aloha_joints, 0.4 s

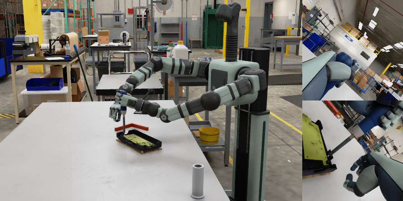R joints 102 29 52 69 4 -14 -74, 683 -108 84, 23 23 -95, 67 66 33, 4, tips 14 28 90, 15 51 92, 5 37 62, -8 34 56. L joints 79 12 72 64 -41 19 -11, 687 -80 238, 32 -93 20, -91 -36 -22, 0, tips 31 -53 86, 16 -30 65, 5 -27 63, -7 -23 60. Torso joints 628. Base. Camera 1300 1561 589, -43 -88 -22, -90 44 -1
[1.380, 0.215, 1.256, 1.124, -0.720, 0.329, -0.188, 0.00, 0.031, -0.053, 0.086, 0.016, -0.030, 0.065, 0.005, -0.027, 0.063, -0.007, -0.023, 0.060, 1.786, 0.507, 0.905, 1.207, 0.074, -0.243, -1.291, 0.05, 0.014, 0.028, 0.090, 0.015, 0.051, 0.092, 0.005, 0.037, 0.062, -0.008, 0.034, 0.056, 0.628, 0.000, 0.000, 0.000]

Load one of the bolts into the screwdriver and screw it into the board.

[1.366, 0.209, 1.252, 1.109, -0.728, 0.322, -0.181, 0.00, 0.029, -0.063, 0.080, 0.017, -0.037, 0.043, 0.005, -0.036, 0.043, -0.008, -0.036, 0.040, 1.787, 0.507, 0.905, 1.209, 0.074, -0.243, -1.291, 0.05, 0.014, 0.028, 0.091, 0.015, 0.051, 0.092, 0.005, 0.037, 0.062, -0.008, 0.034, 0.056, 0.628, 0.000, 0.000, 0.000]
